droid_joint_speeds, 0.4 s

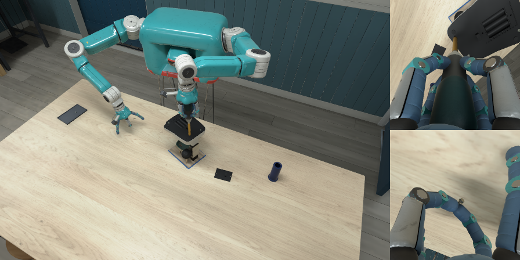R joints 64 60 -89 111 -102 51 17, 382 -208 49, -1 26 -97, -67 -71 -19, 0, tips 0 -4 111, 77 0 121, 0 6 111, -76 0 121. L joints 95 48 -68 85 -79 100 -52, 501 175 358, 1 1 -100, -35 -94 -1, 22, tips 0 17 123, 16 0 123, 0 -19 122, -18 0 122. Torso joints 471. Base. Camera 1212 430 1079, -64 -21 -74, -29 96 -1

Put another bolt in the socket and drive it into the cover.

[-0.23, 0.19, 0.26, 0.04, 0.27, -0.15, 1.42, 1.00, 0.000, 0.000, 0.000, -0.004, 0.000, 0.001, 0.000, 0.000, 0.000, 0.000, 0.000, 0.000, 0.00, 0.00, 0.00, 0.00, 0.00, 0.00, 0.00, 0.94, 0.000, 0.000, 0.000, 0.000, 0.000, 0.000, 0.000, 0.000, 0.000, 0.000, 0.000, 0.000, 0.000, 0.000, 0.000, 0.000]
